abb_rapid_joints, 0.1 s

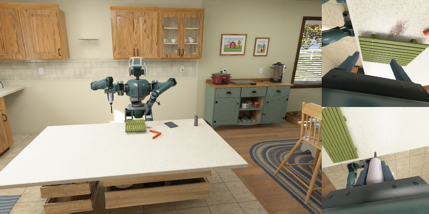R joints 112 59 -87 100 -74 109 -136, 431 -298 1047, 0 0 -100, 1 -100 0, 33. L joints 115 32 -122 95 -46 53 -56, 475 67 915, -6 -46 -89, 99 -14 0, 90. Torso joints 313. Base. Camera 2499 -86 1568, -95 14 -29, 15 99 0
T_ROB_R: MoveAbsJ [111.6,58.6,-87.4,100.4,-74.2,108.6,-136.0], vmax, fine, tool0;
T_ROB_R: g_MoveTo 33.2;
T_ROB_L: MoveAbsJ [114.8,31.9,-122.4,94.7,-45.7,52.9,-56.2], vmax, fine, tool0;
T_ROB_L: g_MoveTo 90.4;
Set_torso [313.1];
Set_base [0.0,0.0,0.0];

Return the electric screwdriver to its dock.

T_ROB_R: MoveAbsJ [111.9,59.9,-87.2,100.4,-74.9,109.2,-136.9], vmax, fine, tool0;
T_ROB_R: g_MoveTo 1.4;
T_ROB_L: MoveAbsJ [121.3,37.0,-125.7,98.4,-48.5,58.9,-55.7], vmax, fine, tool0;
T_ROB_L: g_MoveTo 110.0;
